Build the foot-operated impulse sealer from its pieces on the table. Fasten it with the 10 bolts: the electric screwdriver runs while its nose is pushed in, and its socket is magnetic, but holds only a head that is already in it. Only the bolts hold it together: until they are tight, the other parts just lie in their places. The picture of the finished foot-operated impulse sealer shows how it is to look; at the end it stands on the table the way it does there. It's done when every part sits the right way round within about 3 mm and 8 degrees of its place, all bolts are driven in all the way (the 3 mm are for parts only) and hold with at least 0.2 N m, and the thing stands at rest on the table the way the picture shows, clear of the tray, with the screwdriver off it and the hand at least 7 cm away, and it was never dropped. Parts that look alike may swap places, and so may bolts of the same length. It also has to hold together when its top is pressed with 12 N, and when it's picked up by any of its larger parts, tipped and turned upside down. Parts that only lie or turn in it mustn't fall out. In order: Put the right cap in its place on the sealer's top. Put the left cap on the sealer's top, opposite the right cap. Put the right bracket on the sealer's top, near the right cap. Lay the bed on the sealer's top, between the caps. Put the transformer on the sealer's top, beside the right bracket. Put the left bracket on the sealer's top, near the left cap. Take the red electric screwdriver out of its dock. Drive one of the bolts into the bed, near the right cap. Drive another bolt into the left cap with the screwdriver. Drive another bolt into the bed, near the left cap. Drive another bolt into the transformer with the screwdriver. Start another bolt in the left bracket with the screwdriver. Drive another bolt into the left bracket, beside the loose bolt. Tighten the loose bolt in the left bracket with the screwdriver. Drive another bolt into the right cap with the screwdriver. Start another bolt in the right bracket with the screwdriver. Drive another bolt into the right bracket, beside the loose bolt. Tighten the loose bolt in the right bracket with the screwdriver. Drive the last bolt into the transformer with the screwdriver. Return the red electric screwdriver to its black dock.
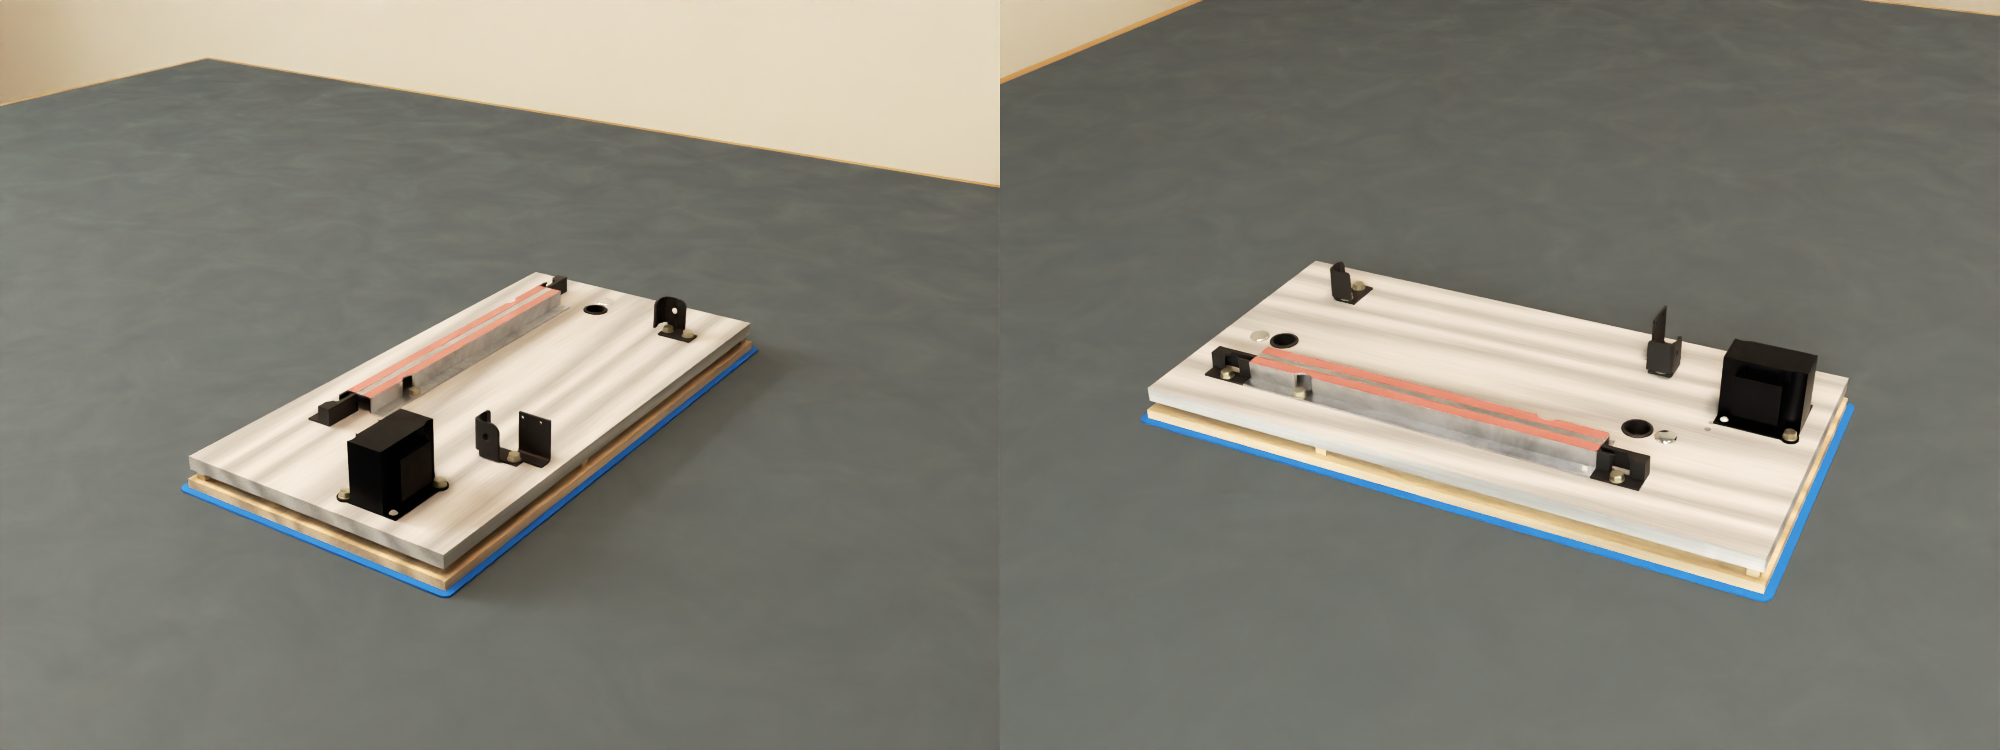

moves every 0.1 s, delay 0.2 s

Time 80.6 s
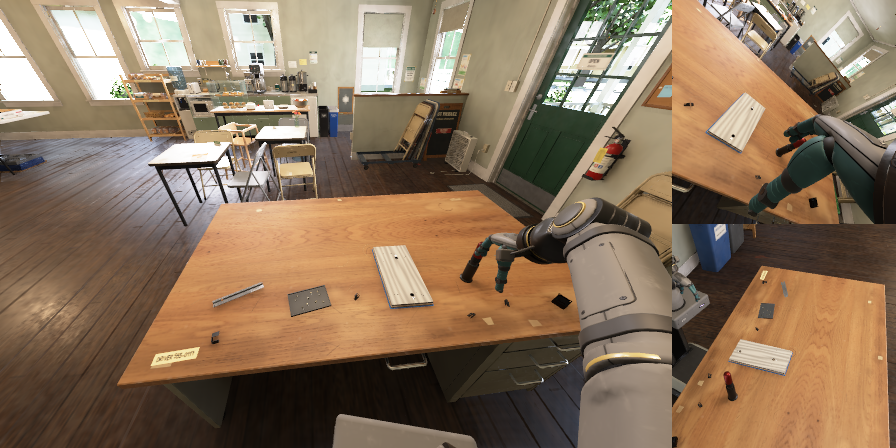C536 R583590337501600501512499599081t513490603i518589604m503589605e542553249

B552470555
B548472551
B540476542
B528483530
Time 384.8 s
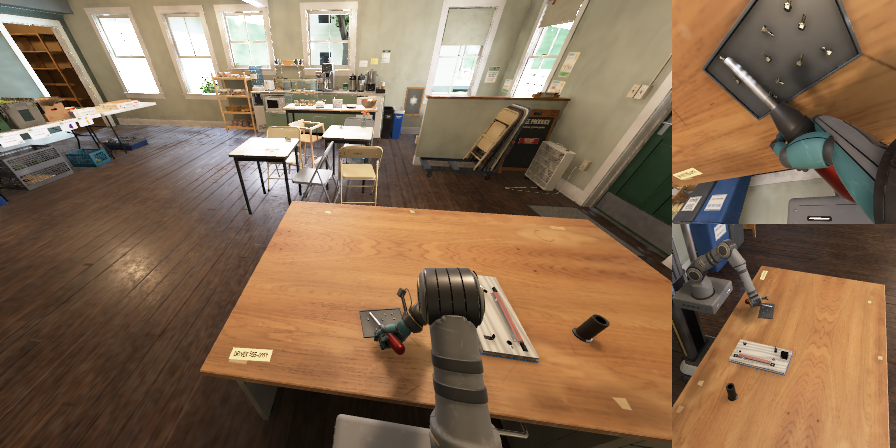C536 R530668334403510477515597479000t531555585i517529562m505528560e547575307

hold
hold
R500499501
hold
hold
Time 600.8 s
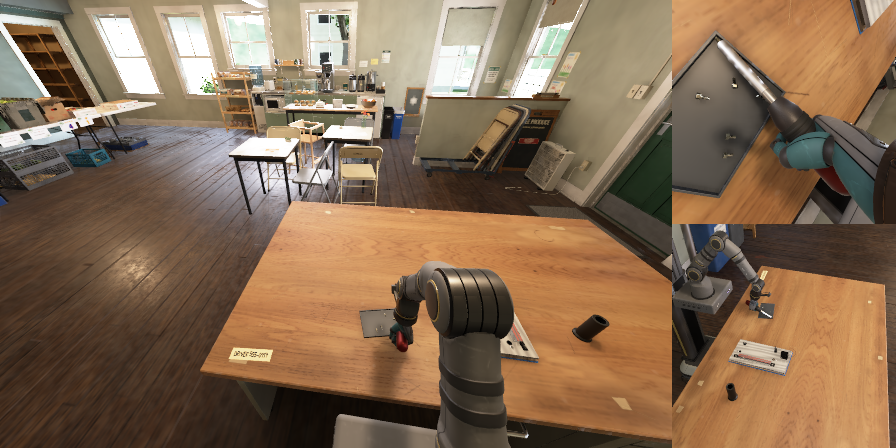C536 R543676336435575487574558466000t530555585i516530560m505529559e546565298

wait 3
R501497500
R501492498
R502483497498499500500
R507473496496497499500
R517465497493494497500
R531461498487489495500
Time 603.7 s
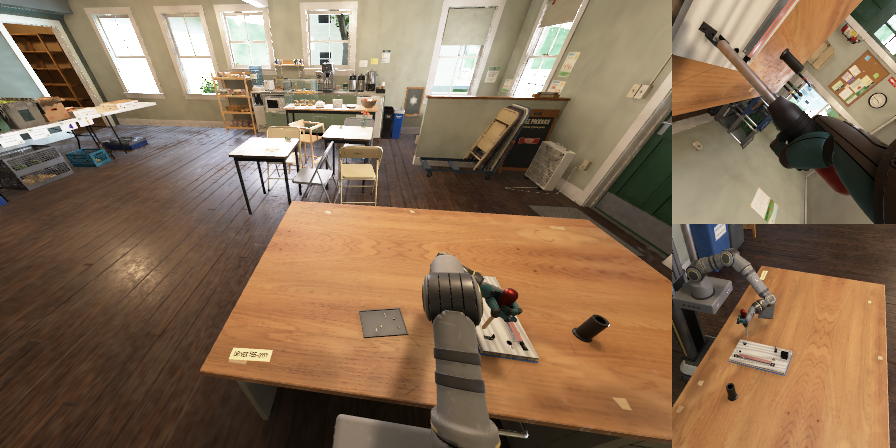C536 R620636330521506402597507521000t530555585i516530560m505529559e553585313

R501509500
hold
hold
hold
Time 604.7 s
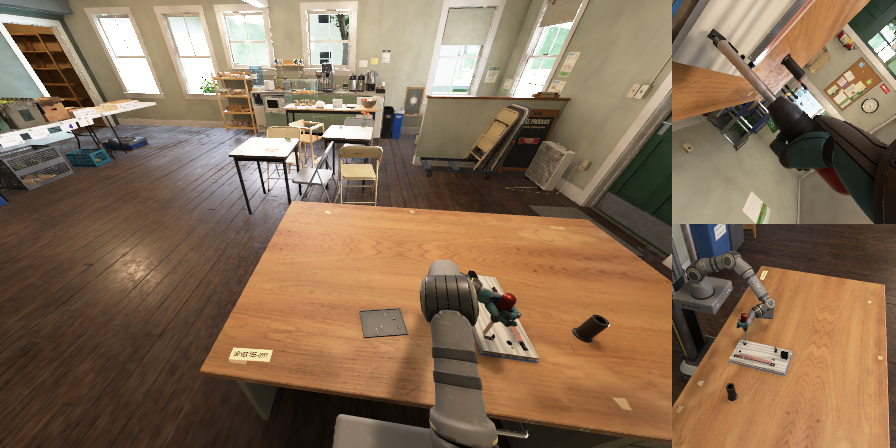C536 R621639330523505403597507523000t530555585i516530560m505529559e553587314

hold
hold
hold
hold
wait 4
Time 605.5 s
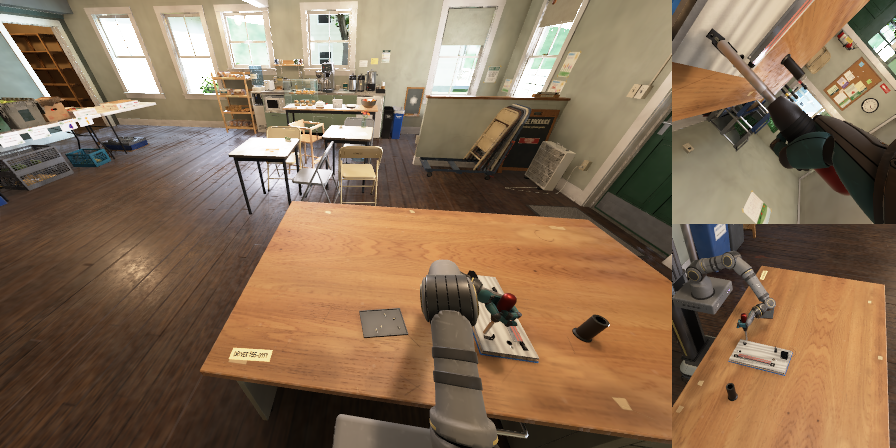C536 R621639330523505403597507523000t530555585i516530560m505529559e553587314

hold
hold
hold
hold
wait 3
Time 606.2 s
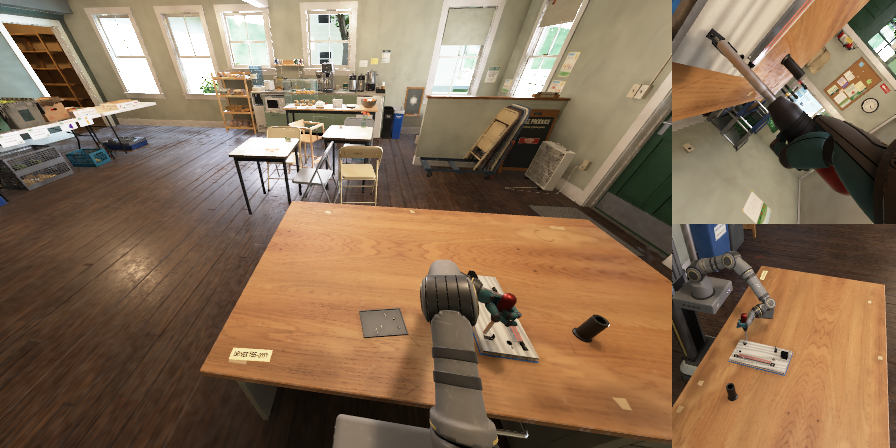C536 R621639330523505403597507523000t530555585i516530560m505529559e553587314

hold
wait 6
R500500499
R502501498
R503502498
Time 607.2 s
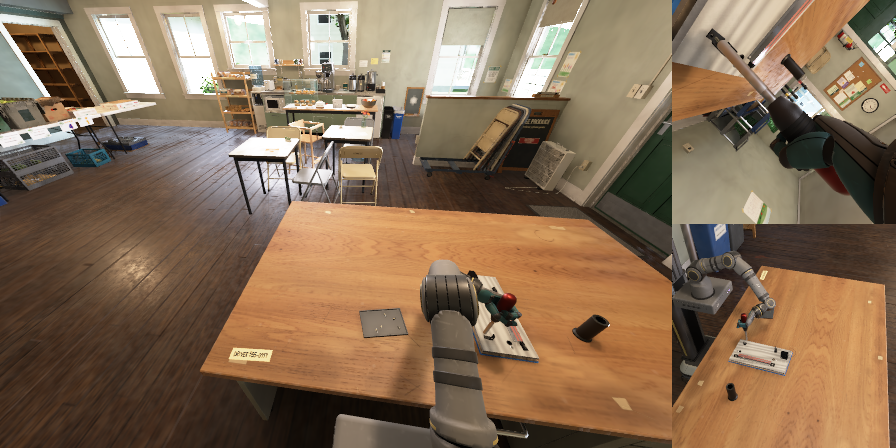C536 R621639330523505403597507523000t530555585i516530560m505529559e553587314

R505503497
R505504497
R505505497
R503505498
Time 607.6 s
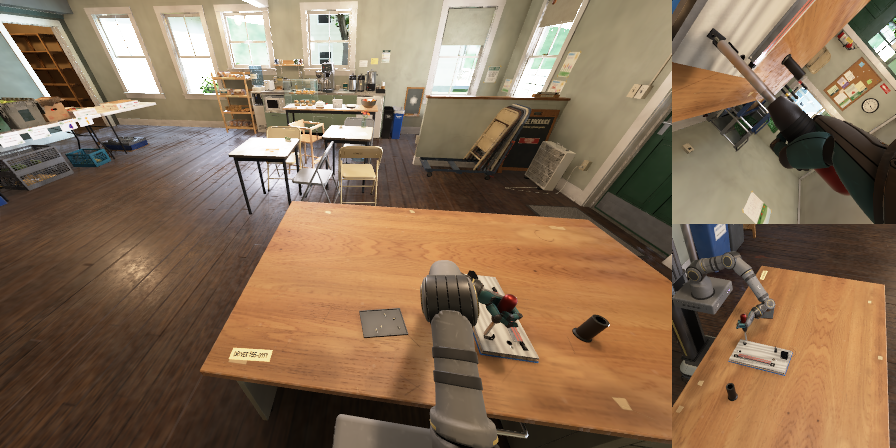C536 R622640330523505403597507523000t530555585i516530560m505529559e554587314

R502504498
R501503499
hold
R501501500
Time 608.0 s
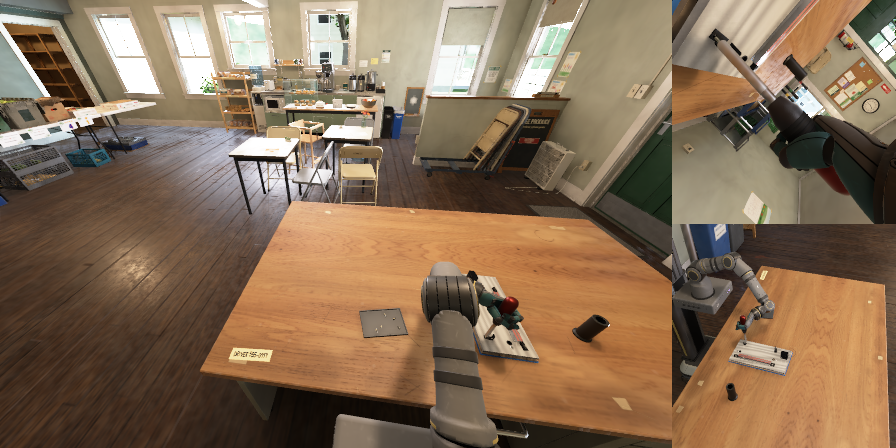C536 R623642329523505403597507523000t530555585i516530560m505529559e554588314

hold
hold
R500500500
hold
R500501500
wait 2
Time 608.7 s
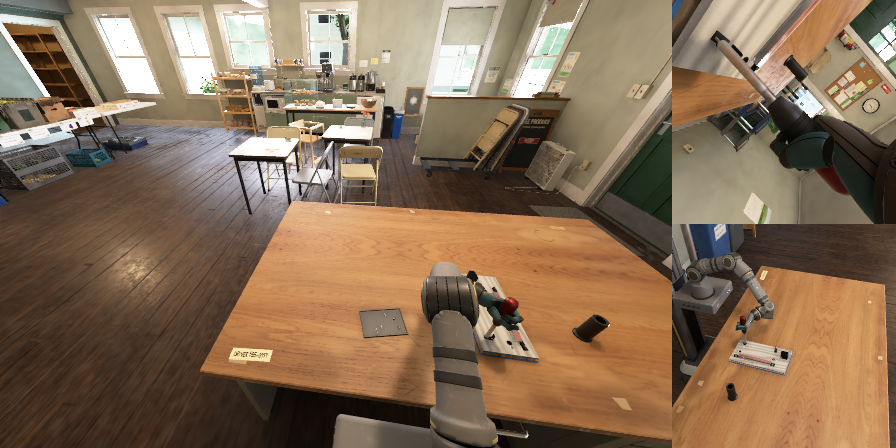C536 R623643329523505403597507523000t530555585i516530560m505529559e554589314

Rm499511487
R500500499
R501500499
Ri502507483
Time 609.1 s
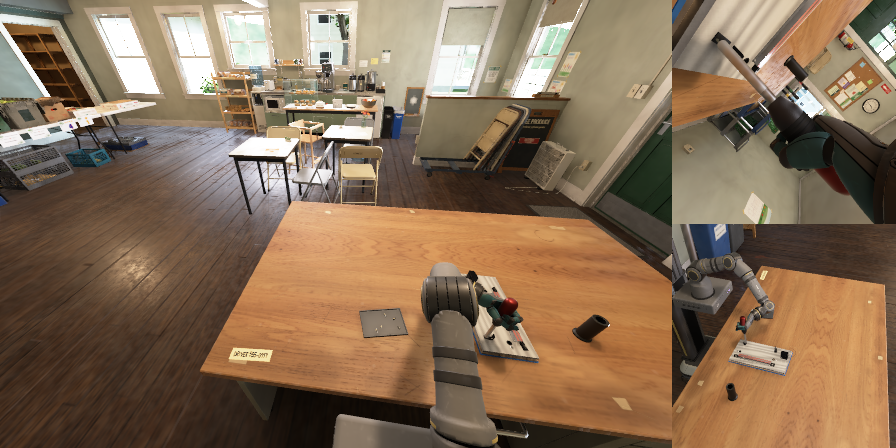C536 R623643329523505403597507523000t530555585i516530560m504529559e554589315

R501501500
hold
R500501500
Rm500510487
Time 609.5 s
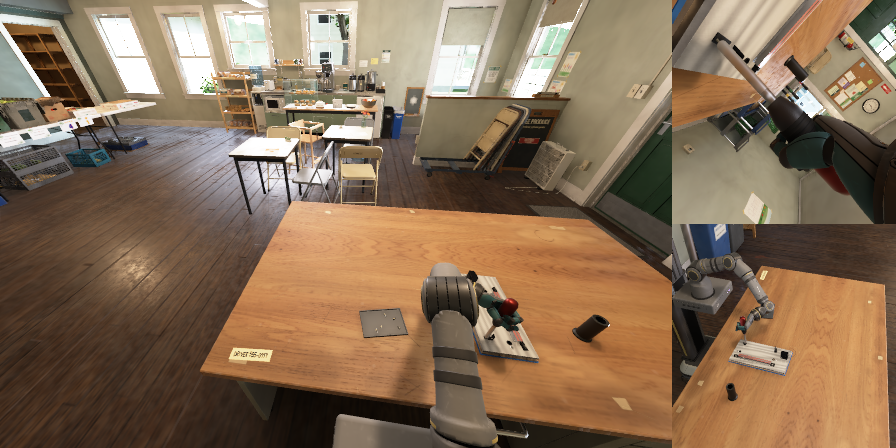C536 R623643329523505403597507523000t530555585i517530560m504529559e554589315

R500500499
Ri501507483
hold
R500500500
Rm500511487
R500501500
hold
R500499500
hold
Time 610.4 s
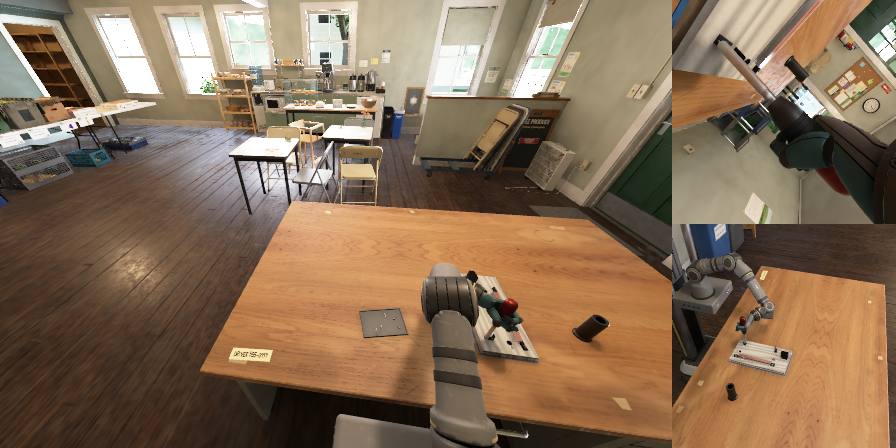C536 R623644329523506403597507523000t530555585i517530560m504529559e554589315

hold
Rm501511487
hold
hold
hold
hold
hold
Rm499511487
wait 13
R501499500501500501500
hold
hold
hold
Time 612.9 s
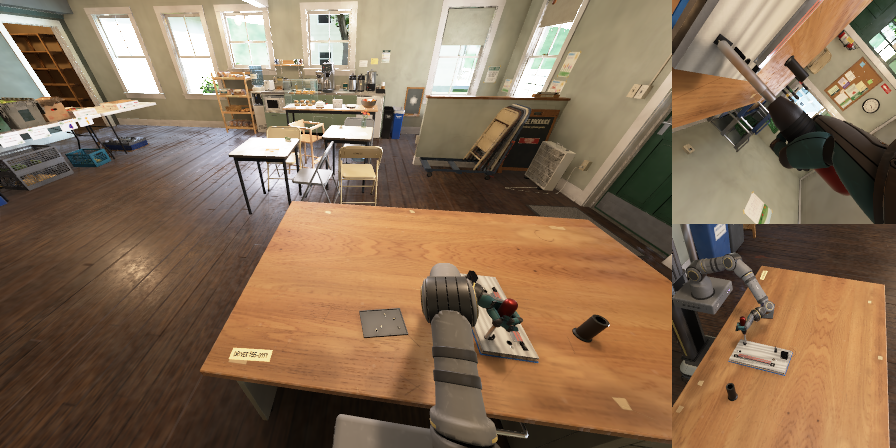C536 R623644329523506403597507523000t530555585i517530560m504529559e554589315

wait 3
R500500499
hold
hold
R500501500
Rm500511487
hold
R500499500
hold
hold
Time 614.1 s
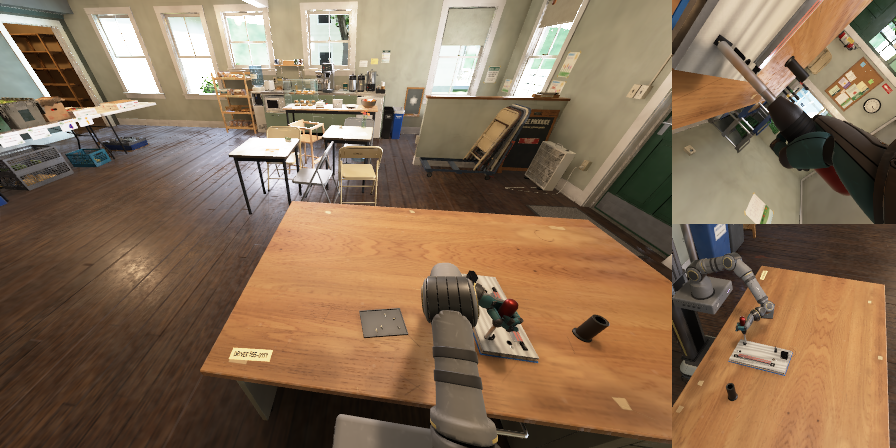C536 R623644329523506403597508523000t530555585i517530560m505529559e555589315

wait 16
R500500500
R500502500
R500504500
R500506500
R501508500
R501508500t499508495
R501508500m501511487
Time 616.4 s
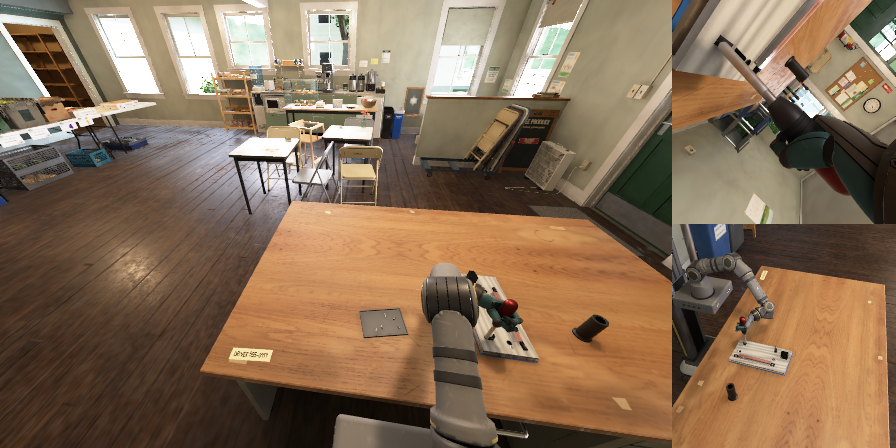C536 R623644329523507403597507523000t530555585i516530560m505529559e555589315

hold
hold
R500506501
Rt498509495
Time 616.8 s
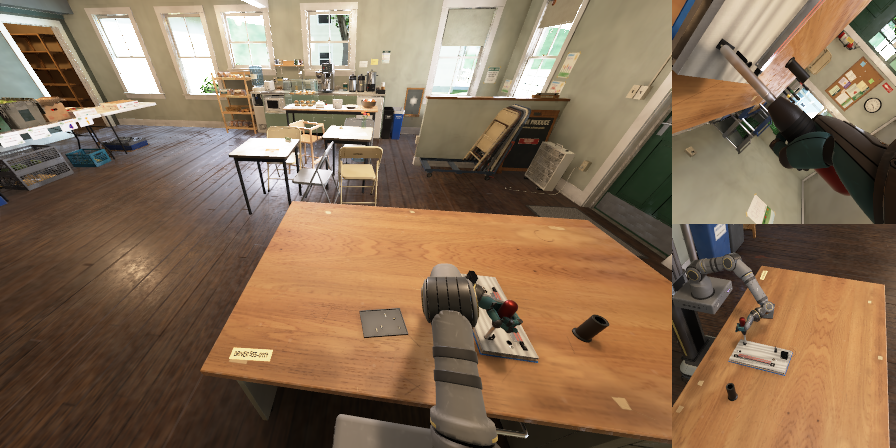C536 R623645329523508403597507523000t531555585i516530560m505529559e555589315

hold
R500504501m500511487
R500502501
R500499501
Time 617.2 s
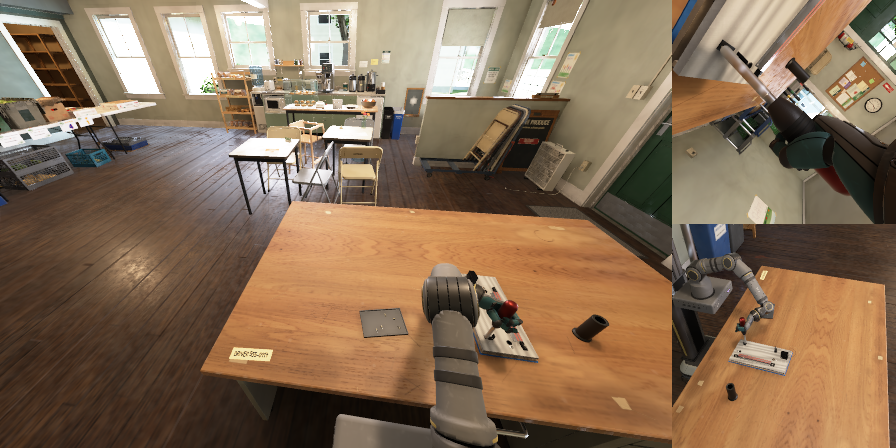C536 R623645329523508403597507523000t531555586i516530560m505529559e555589315

R500497501t497509494
R500496501
hold
hold
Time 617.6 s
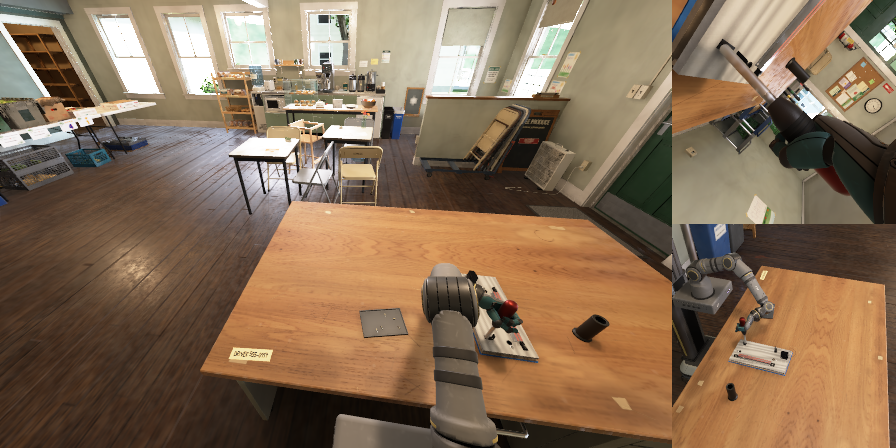C536 R623644329523507403597508523000t531555586i516530560m505529559e555589315

hold
hold
Rt498509494
Rm499511487
hold
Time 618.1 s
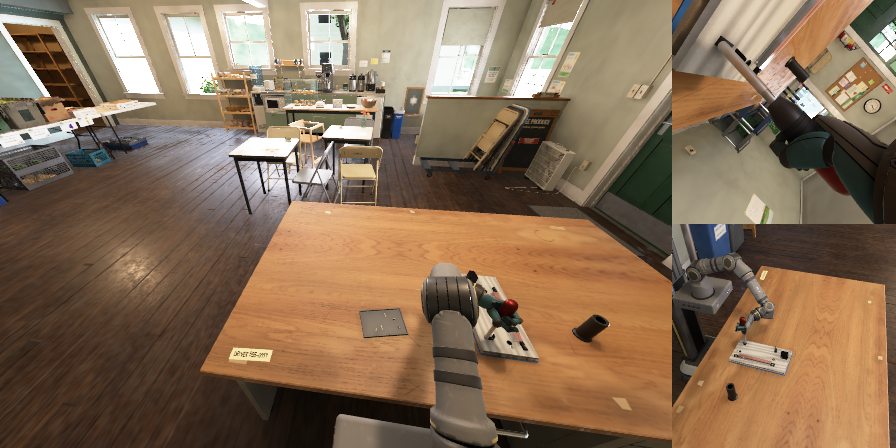C536 R623644329523506403597507523000t531555586i516530560m504529559e554589315

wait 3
R500497500
R500493500
R500490500m500511487
R500487500
R500489500
hold
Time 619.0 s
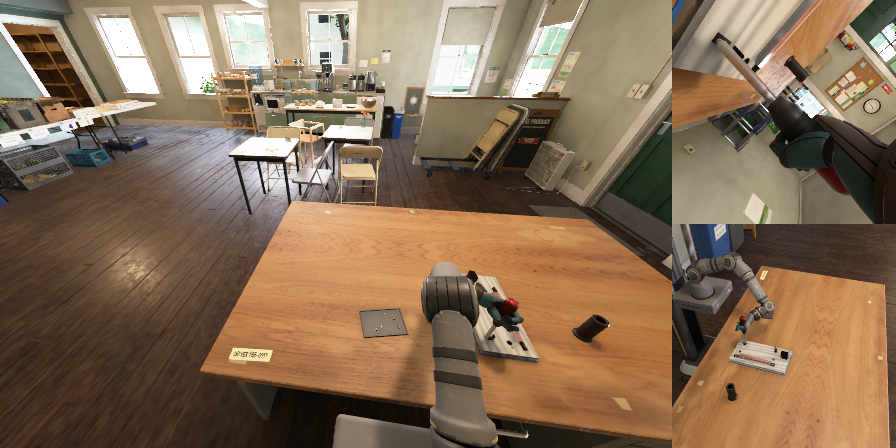C536 R623642329523506403597508523000t531555586i516530560m504529559e554588314

hold
hold
hold
Rm501511487
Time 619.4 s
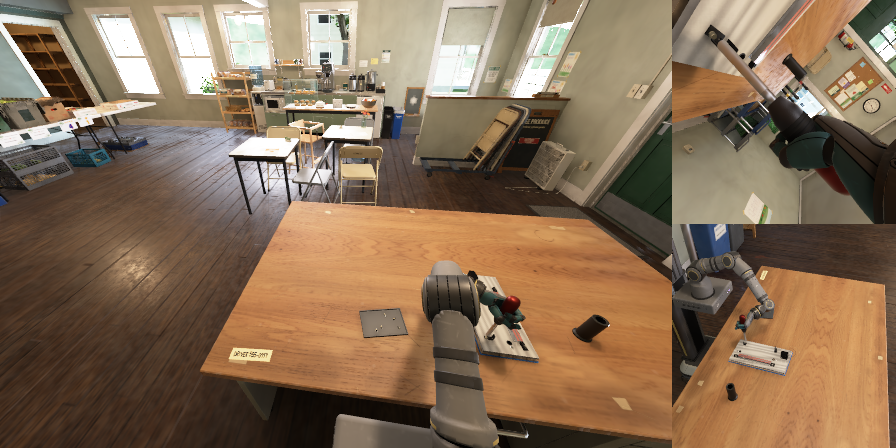C536 R623640329523506403597508523000t531555586i517530560m505529559e554587314

hold
hold
hold
hold
Rm499511487
hold
hold
hold
hold
hold
hold
hold
hold
hold
hold
Rt497509493
hold
hold
hold
Rt498508495
hold
hold
hold
hold
Rt498508495
Rm500511487
hold
hold
Rt498507495
hold
hold
hold
hold
hold
hold
hold
Ri501507484
Rt498508496
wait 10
Rt497509494
hold
hold
hold
hold
hold
hold
hold
Rm501511487
hold
hold
hold
Rt498509494
Rm500510487
hold
Rm499510487
Ri501507483
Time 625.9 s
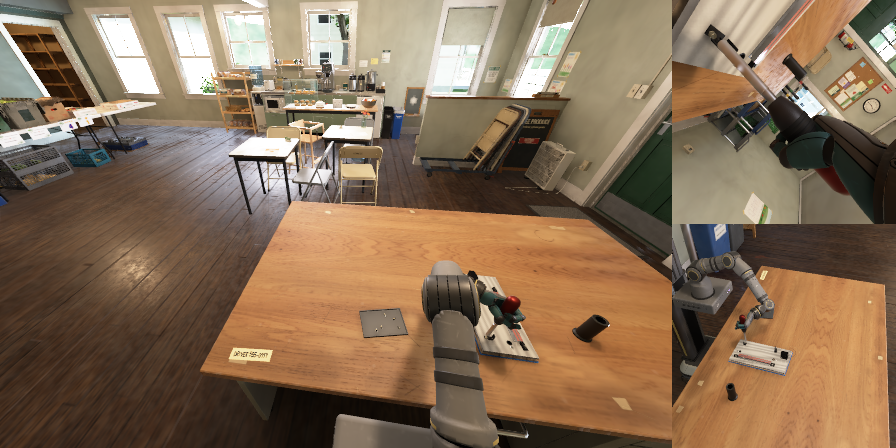C536 R623640329523506403597508523000t530555586i516530560m504529559e554587314

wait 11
R500498499
R499492500500500500500
R496485502499498500500
R487481508496494502500
R475481514491489504500
R459486523486483506500
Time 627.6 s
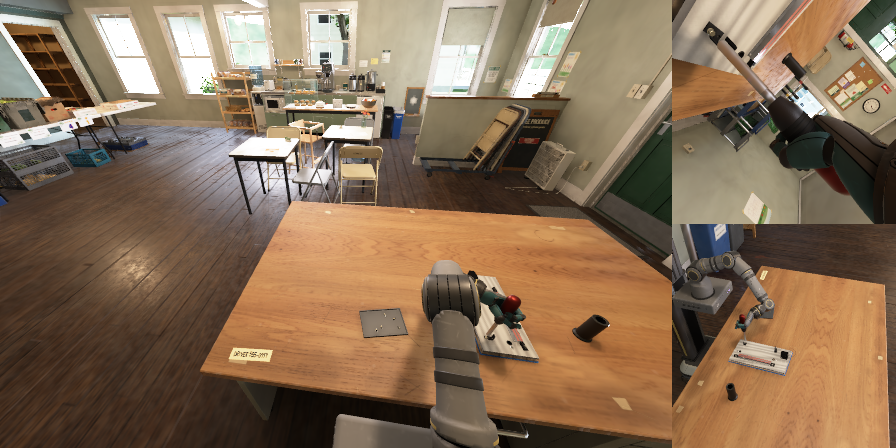C536 R622638329523505403597508524000t530555586i516530560m504529559e553585313

R447492529481478507500
R439498534478475508500
R436502536477474508500
R435505536477473508500
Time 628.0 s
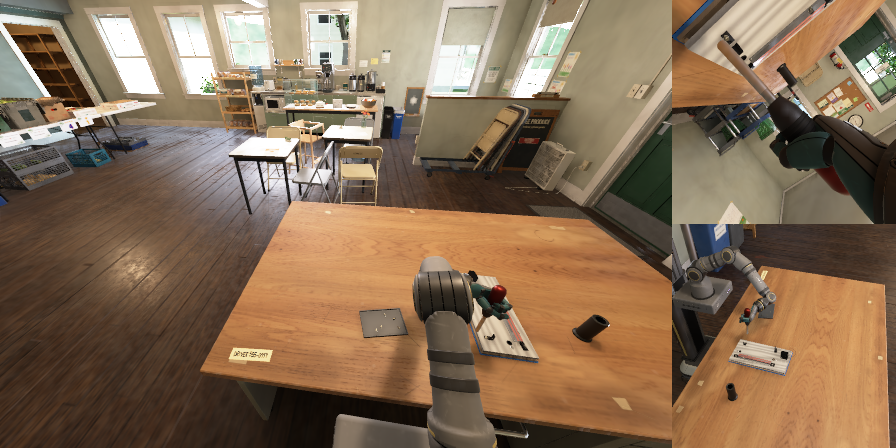C536 R611634336540494408591518538000t530555586i516530560m504529559e544582312

R435507536477473509500
R436509535476473509500
R437509536476473509500
R437511535476473509500
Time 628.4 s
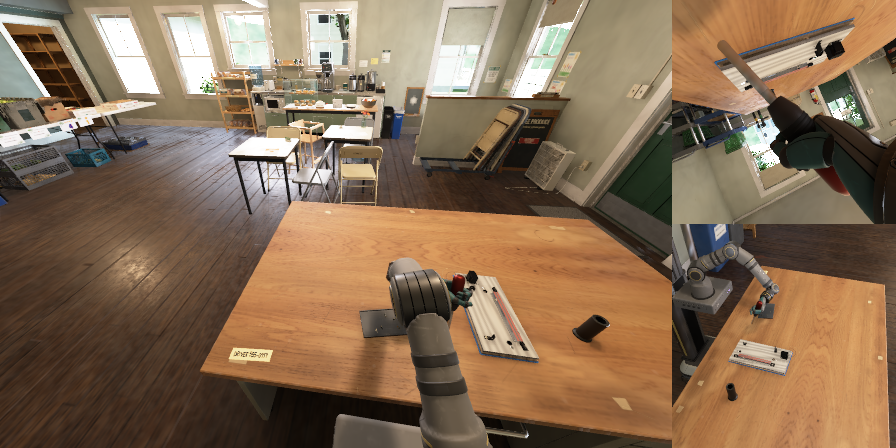C536 R593635347564478427575536555000t530555586i516530560m504529559e534581310

R437512535477473509500t499508494
R437514534477473509500i502507483
R438516534477473509500e484506498
R439519534477473509500
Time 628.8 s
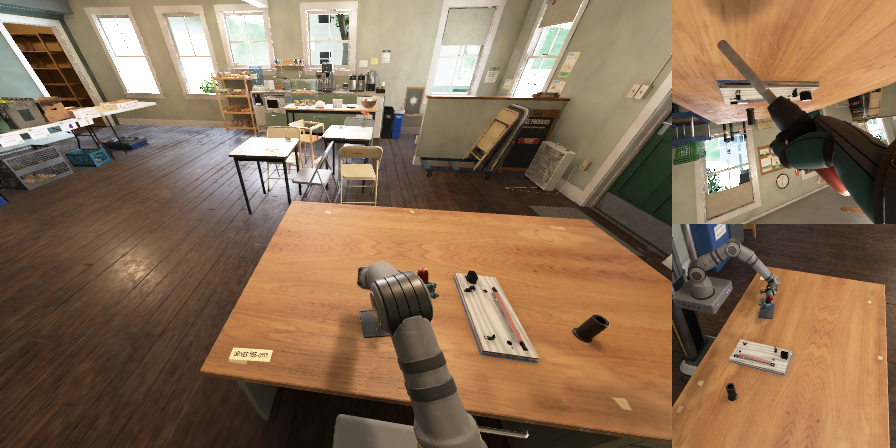C536 R575638359583470454555557561000t531555586i516530560m504529559e527582309

R440521533478474509500m500511487
R442522533478474509500
R443523532478474509500
R446523531479475508500
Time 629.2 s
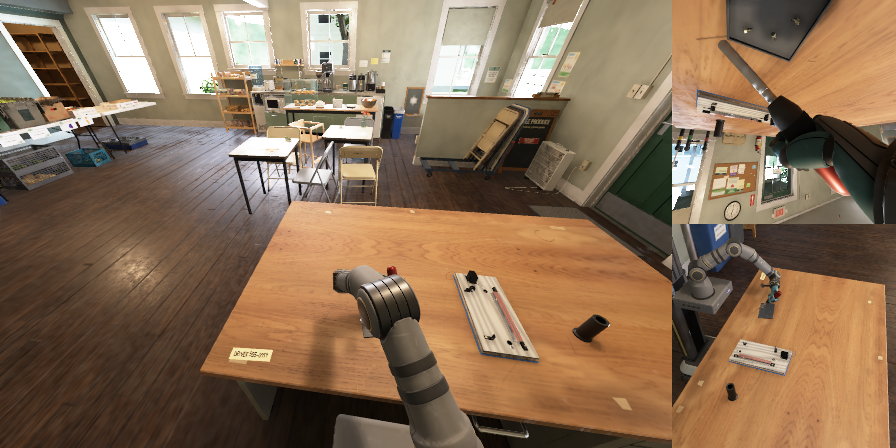C536 R557644370594470485533575558000t531555585i517530560m505529559e523585309

R451522528481477508500
R461524522484482506500i501507484
R471524516488486505500t497508495
R483524509
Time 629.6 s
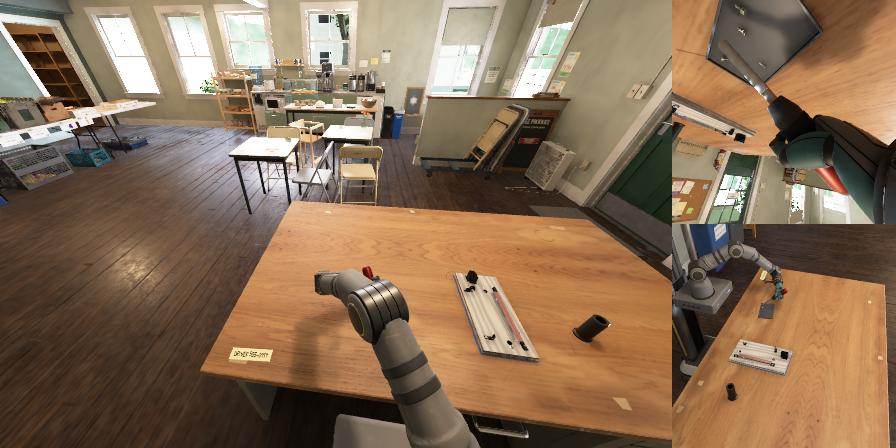C536 R541651380596478515513588546000t531555585i517530560m505529559e520589309

R492521504496495503500
R498515500
R501510499
hold
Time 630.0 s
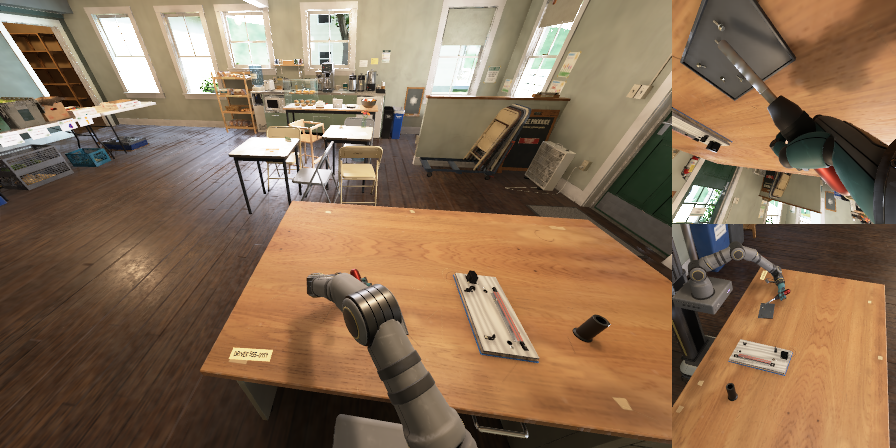C536 R535658383595482525507592539000t531555585i517530560m505529559e518593311

Ri501507483
hold
hold
hold
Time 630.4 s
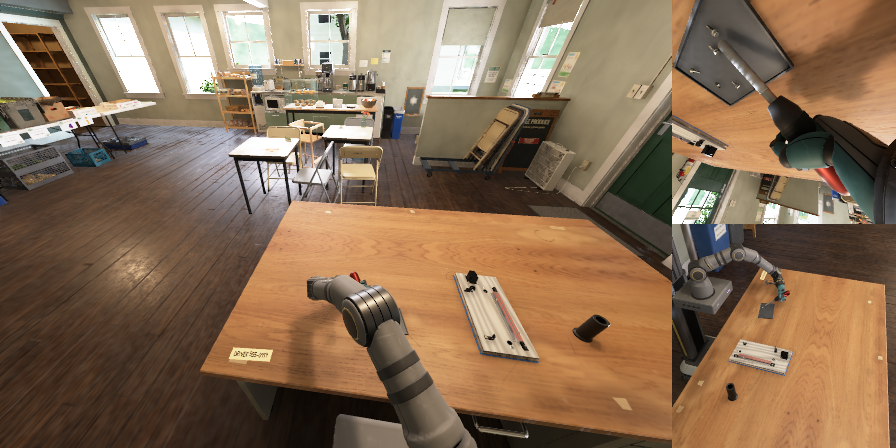C536 R535660383595483526506592539000t531555585i517530560m505529559e518594311

hold
R501499500499500500500
hold
hold
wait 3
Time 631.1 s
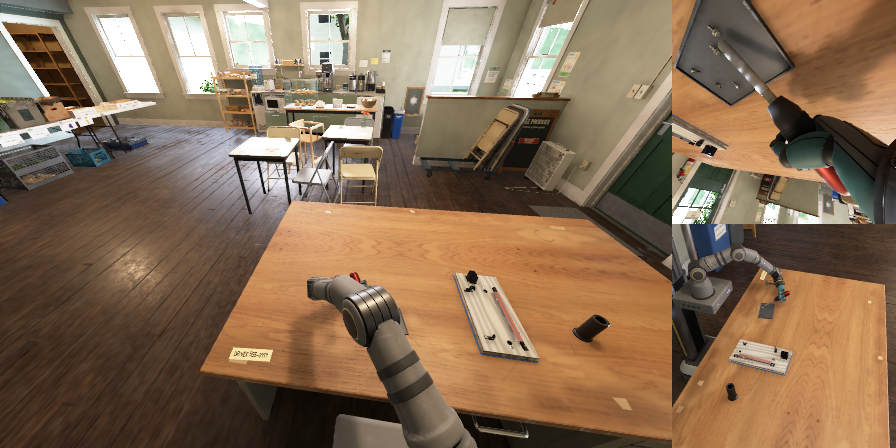C536 R535661383595483526506592538000t530555585i516530560m505529559e518594311

Ri500507484
hold
hold
Rt497508496
hold
Rt497508495
Ri501507483
hold
hold
hold
Rt498508495i502507483
hold
hold
hold
Rt498508495
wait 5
Rt498508495
hold
hold
hold
hold
Rt498508494
hold
hold
hold
hold
R501500499i501507483
R502504497
R503506496
R503508496
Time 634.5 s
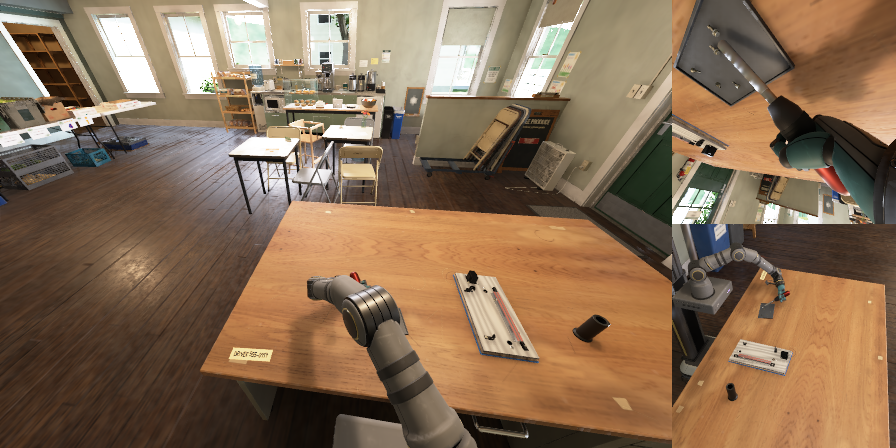C536 R535661383595483526506592538000t530555585i517530560m505529559e518594311

R503507497
R503505496
R503503496
R503501495500500501500
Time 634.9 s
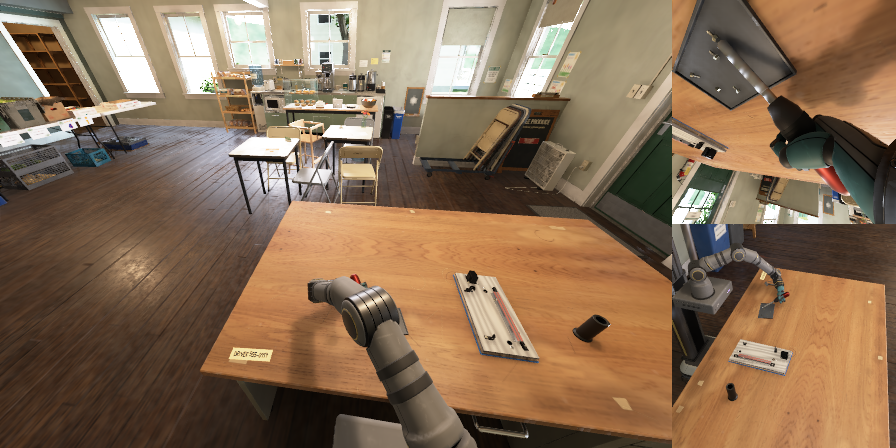C536 R535663382595483526506592538000t530555585i517530560m505529559e518595311

R503500495
R503500495
R503500494
R503499494
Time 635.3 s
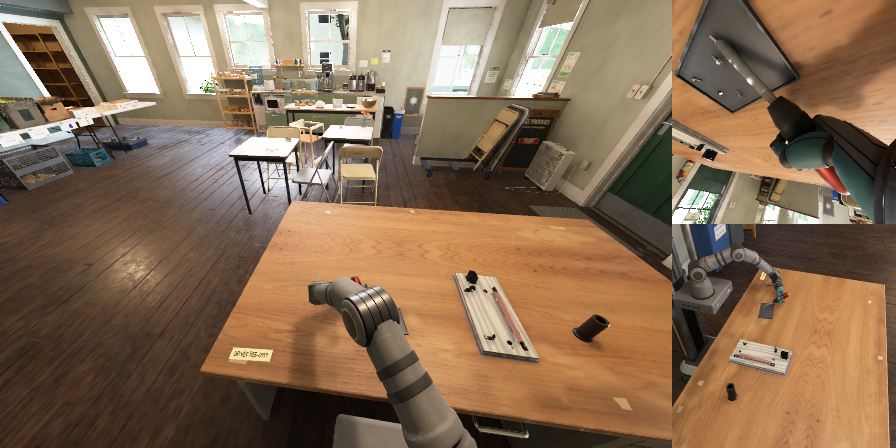C536 R536664381595483526506592538000t530555585i516530560m505529559e518594311

R503499495
hold
hold
hold
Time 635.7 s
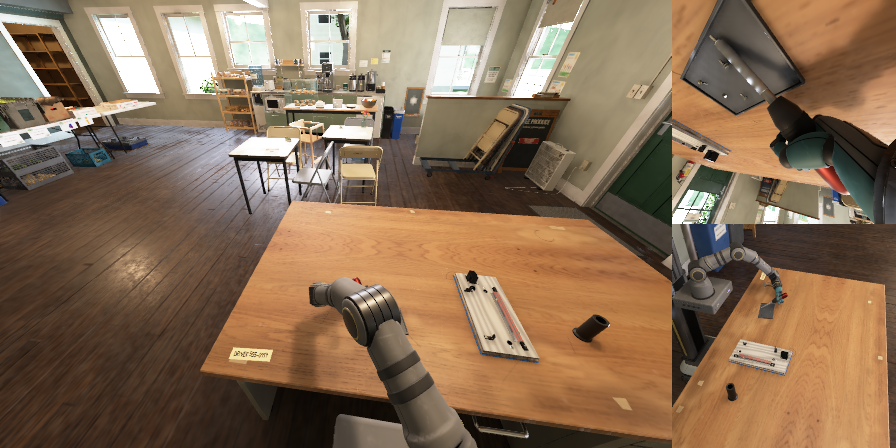C536 R537664379595483526506592538000t530555585i516530560m505529559e518592310

hold
hold
hold
Rm501510487
hold
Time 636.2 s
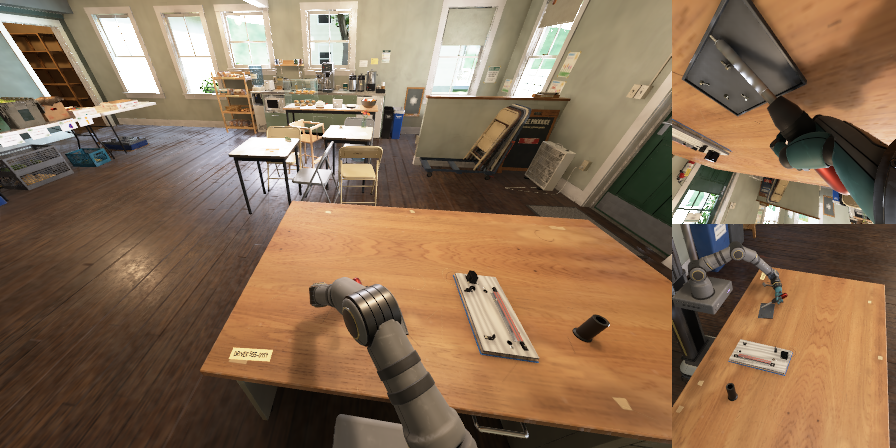C536 R537664379595483526506592538000t530555585i516530560m505529559e518592310

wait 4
Rm500510487
hold
hold
hold
Rm499510487
hold
Rt498508495
hold
hold
hold
R501499501i501507484
hold
R501499500m500510487
R502499499
R502498498
hold
Rm501510487
R501499499
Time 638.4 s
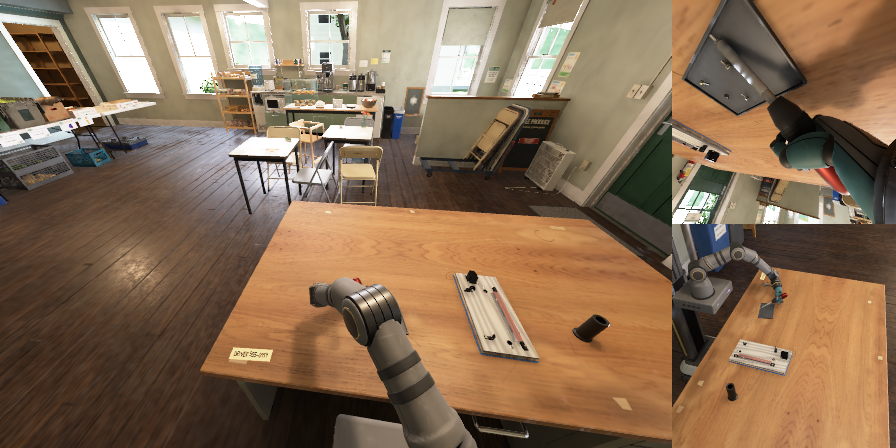C536 R537663379595483526506592538000t530555585i516530560m504529559e518592310

hold
hold
hold
hold
hold
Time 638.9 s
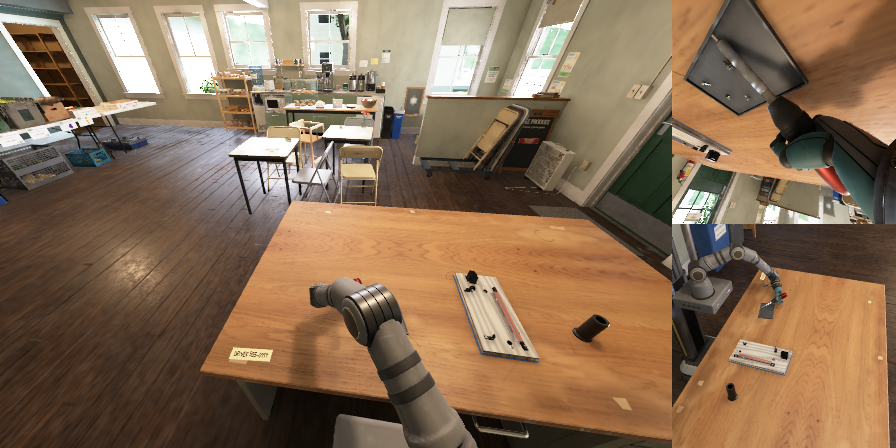C536 R537663378595483526506592538000t530555585i516530560m505529559e518592310

hold
Rm500510487
hold
hold
Rm499510487
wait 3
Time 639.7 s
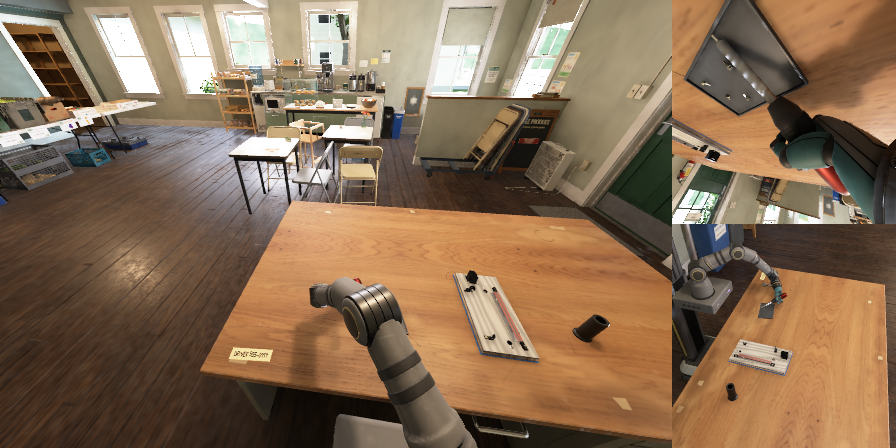C536 R537663378595483526506592538000t530555585i516530560m504529559e518592310

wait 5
Rm500510487
hold
hold
hold
R502499499m501510487
R502499498
hold
R502499498
